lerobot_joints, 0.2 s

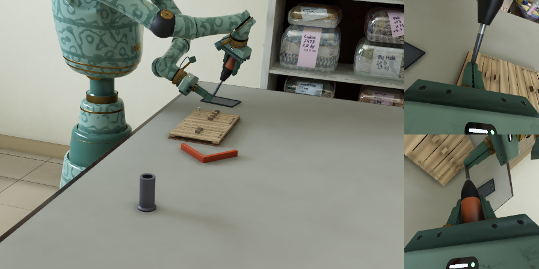R joints 65 2 -59 55 110 -107 12, 506 35 196, -23 39 -89, -86 34 38, 37. L joints 44 11 -100 90 12 -108 -39, 438 18 81, 88 9 -48, 10 -99 0, 1. Torso joints 399. Base. Camera 902 -1881 643, -23 91 -34, 96 27 6
{"right_j1.pos": 65.1, "right_j2.pos": 2.1, "right_j3.pos": -59.3, "right_j4.pos": 55.0, "right_j5.pos": 110.1, "right_j6.pos": -106.8, "right_j7.pos": 12.3, "right_grip.pos": 34, "left_j1.pos": 44.0, "left_j2.pos": 10.8, "left_j3.pos": -100.2, "left_j4.pos": 89.9, "left_j5.pos": 12.0, "left_j6.pos": -107.9, "left_j7.pos": -39.0, "left_grip.pos": 1, "t1.pos": 399.1, "forward.pos": 0.0, "left.pos": 0.0, "turn_left.pos": 0.0}

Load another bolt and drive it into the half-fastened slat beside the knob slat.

{"right_j1.pos": 65.4, "right_j2.pos": 2.1, "right_j3.pos": -59.3, "right_j4.pos": 54.8, "right_j5.pos": 110.6, "right_j6.pos": -107.2, "right_j7.pos": 12.6, "right_grip.pos": 0, "left_j1.pos": 44.0, "left_j2.pos": 10.8, "left_j3.pos": -100.2, "left_j4.pos": 89.9, "left_j5.pos": 12.0, "left_j6.pos": -107.8, "left_j7.pos": -39.1, "left_grip.pos": 3, "t1.pos": 399.2, "forward.pos": 0.0, "left.pos": 0.0, "turn_left.pos": 0.0}
